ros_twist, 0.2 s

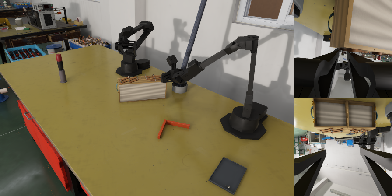R 197 -277 222, 35 88 -32, -93 37 -2, 66. L 150 -16 141, -16 -92 -37, 99 -15 -6, 15. Camera 1002 781 664, -58 -64 -50, -74 67 1

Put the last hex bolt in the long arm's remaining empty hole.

right_twist: {linear: {x: 0.000, y: 0.000, z: 0.000}, angular: {x: 0.00, y: 0.00, z: 0.00}}
right_gripper: {position: 0.066}
left_twist: {linear: {x: -0.010, y: 0.022, z: 0.027}, angular: {x: 0.00, y: 0.02, z: -0.02}}
left_gripper: {position: 0.015}
